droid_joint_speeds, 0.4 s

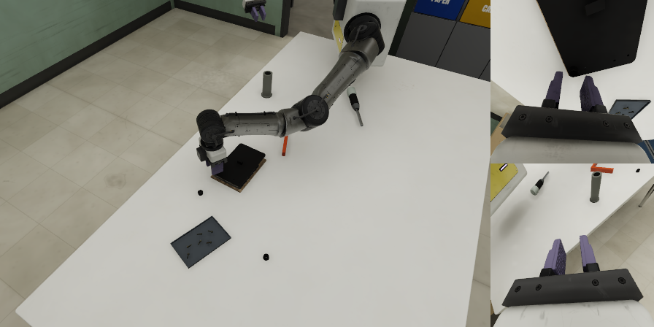R joints 83 58 -84 110 148 -66 -77, 424 -155 187, -38 82 -43, 90 43 0, 27. L joints 59 54 -30 48 53 -102 13, 554 653 56, 1 -1 -100, -53 85 -1, 32. Torso joints 181. Base. Camera 418 1364 865, 3 -67 -74, -100 -5 0

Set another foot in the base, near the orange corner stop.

[0.00, 0.00, 0.00, 0.00, 0.00, 0.00, 0.00, 0.72, -0.14, 0.03, 0.06, 0.61, 0.14, -0.28, 0.12, 0.66, 0.000, 0.000, 0.000, 0.000]
